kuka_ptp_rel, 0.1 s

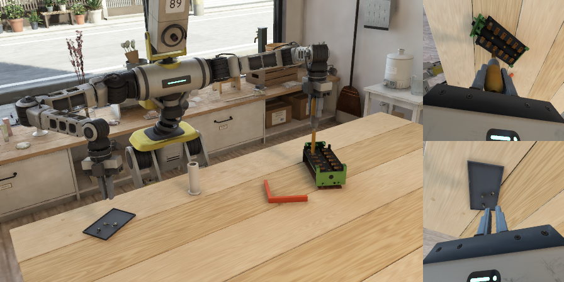R joints 63 85 -68 120 -101 80 -108, 374 -375 115, 15 -2 -99, 59 81 7, 10. L joints 107 63 -93 88 -83 102 110, 459 375 250, 0 0 -100, 99 -10 0, 29. Torso joints 360. Base. Camera 1512 -602 760, -81 43 -40, 48 87 -5

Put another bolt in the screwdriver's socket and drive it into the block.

R: PTP_REL {A1 -1.86, A2 0.22, A3 -1.37, A4 -0.44, A5 -4.15, A6 -2.55, A7 0.34}
L: PTP_REL {A1 -0.02, A2 -0.01, A3 -0.01, A4 -0.06, A5 0.00, A6 -0.02, A7 -0.04}
L: GRIP(19.8)
